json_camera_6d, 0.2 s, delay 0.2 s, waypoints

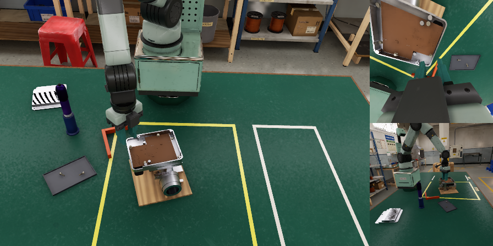R -175 41 952, -5 71 70, -69 49 -54, 30. Camera 869, 5 -72 -70
{"arm": {"position": [-0.175, 0.041, 0.952], "rotation": [0.726, 0.511, -0.459, -0.685, 0.487, -0.541], "gripper": 0.030}}

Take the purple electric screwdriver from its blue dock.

{"arm": {"position": [-0.193, -0.010, 0.931], "rotation": [0.618, 0.577, -0.534, -0.785, 0.407, -0.467], "gripper": 0.030}}
